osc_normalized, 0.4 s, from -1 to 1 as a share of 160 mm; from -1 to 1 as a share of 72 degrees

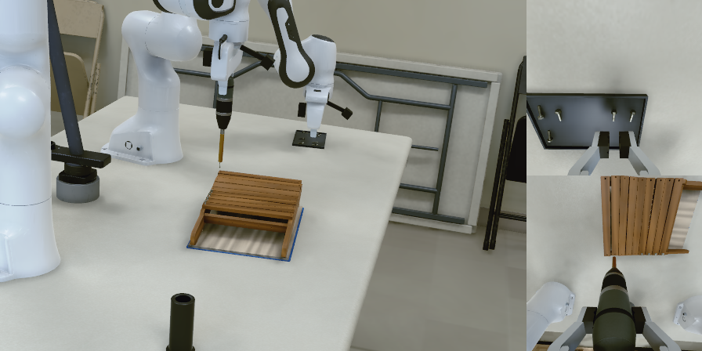R 318 98 289, 0 0 -100, 11 -99 0, 37. L 435 674 40, 0 0 -100, 14 -99 0, 10. Camera 830 -1692 751, -21 92 -34, 97 25 8

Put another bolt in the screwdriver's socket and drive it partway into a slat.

[0.025, -0.009, -0.071, 0.000, 0.000, 0.000, 0.97, 0.000, 0.000, 0.000, 0.000, 0.000, 0.000, 0.74]
